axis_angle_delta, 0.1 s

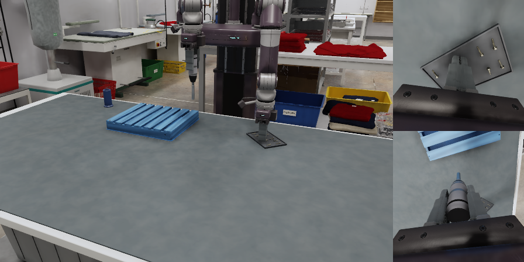R 473 7 280, -1 -1 -100, -100 9 1, 33. L 437 286 16, 0 0 -100, -100 -4 0, 2. Base. Camera 1628 515 532, -85 -36 -38, -39 92 0

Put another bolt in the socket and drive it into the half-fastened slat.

right position: 0.0 0.0 0.1; rotation: 0.97 0.24 0.02 0.1; gripper: 0.0
left position: 0.0 0.0 0.0; gripper: 0.0
base: 0.0 0.0 0.0
